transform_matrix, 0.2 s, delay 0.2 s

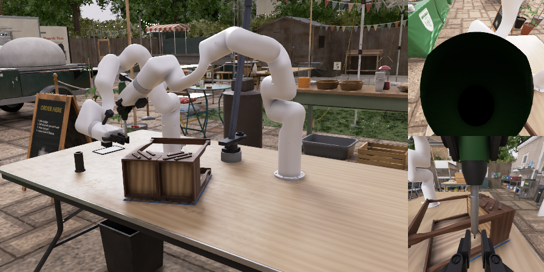R 480 -218 179, 0 99 -13, 100 0 0, 17. L 479 -188 311, -7 -78 -63, -100 8 0, 29. Camera 1466 958 544, -77 -59 -23, -60 80 -3
right matrix: 0.000 1.000 0.001 0.480 0.126 -0.001 0.992 -0.218 0.992 0.000 -0.126 0.179; gripper: 0.017
left matrix: -0.049 -0.996 -0.069 0.479 -0.624 0.085 -0.777 -0.188 0.780 0.005 -0.626 0.311; gripper: 0.029

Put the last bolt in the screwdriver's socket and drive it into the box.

right matrix: -0.002 1.000 0.001 0.480 0.168 -0.001 0.986 -0.235 0.986 0.002 -0.168 0.179; gripper: 0.013
left matrix: -0.051 -0.997 -0.066 0.482 -0.620 0.083 -0.780 -0.184 0.783 0.001 -0.623 0.327; gripper: 0.000
